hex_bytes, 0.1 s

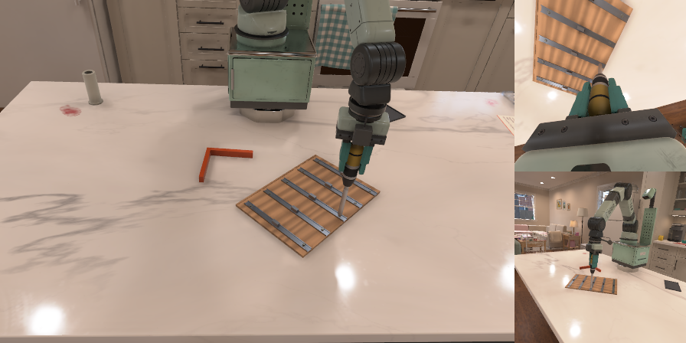R 223 487 641, -1 100 -2, 98 0 -19, 31. Camera 649, 3 62 78, 100 -4 0

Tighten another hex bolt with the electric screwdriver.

80080081A800800800FFF
